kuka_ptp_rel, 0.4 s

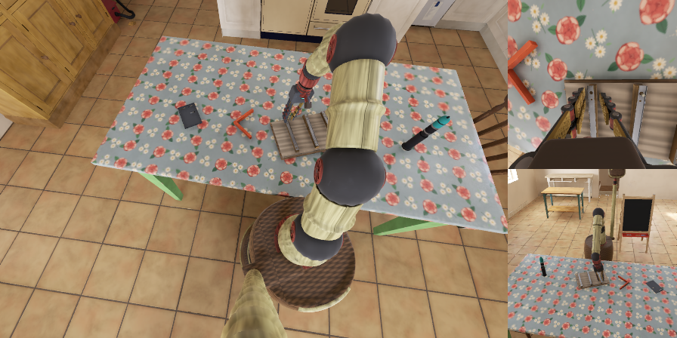R joints 25 22 34 82 14 46 -30, 584 -200 826, 2 18 -98, -9 -98 -18, 30. Torso joints 155. Base. Camera 34 170 1623, 38 -13 -92, -31 -95 0

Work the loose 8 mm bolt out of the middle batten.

PTP_REL {A1 0.30, A2 -0.80, A3 -0.52, A4 0.21, A5 -0.29, A6 1.13, A7 0.10}
